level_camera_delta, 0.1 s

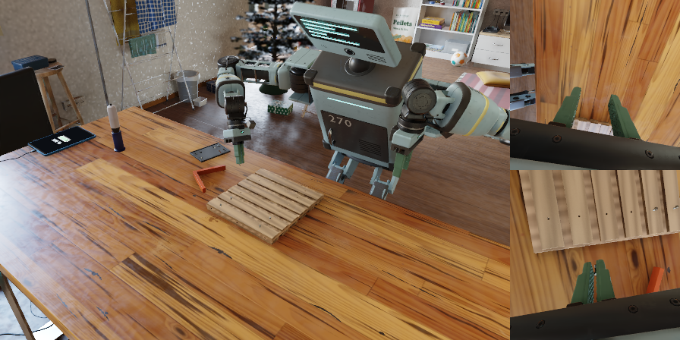R -51 741 1261, 10 91 -41, -56 -29 -78, 6. L 402 550 899, 0 100 1, -63 0 -78, 41. Base. Camera 818, 0 53 85, 100 -1 0

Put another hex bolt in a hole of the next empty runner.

R525500460508494515494 L500502500500500500500 B500500500
